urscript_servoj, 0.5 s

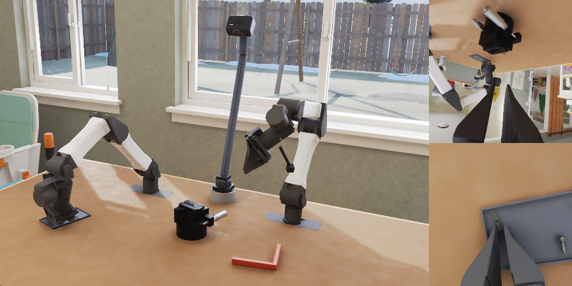R joints -7 43 76 65 111 -79, 462 -454 17, -11 -34 -93, -95 30 0, 12. L joints 6 -35 112 67 48 -43, 248 187 235, 36 -71 -61, 90 45 0, 17. Camera 1555 667 728, -87 -40 -28, -42 91 2
servoj([-0.1280, 0.7462, 1.3270, 1.1411, 1.9338, -1.3808]) # right
rq_move(214) # right
servoj([0.1130, -0.6029, 1.9591, 1.1644, 0.8421, -0.7548]) # left
rq_move(198) # left

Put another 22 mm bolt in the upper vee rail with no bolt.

servoj([-0.1281, 0.7462, 1.3181, 1.1539, 1.9350, -1.3808]) # right
rq_move(245) # right
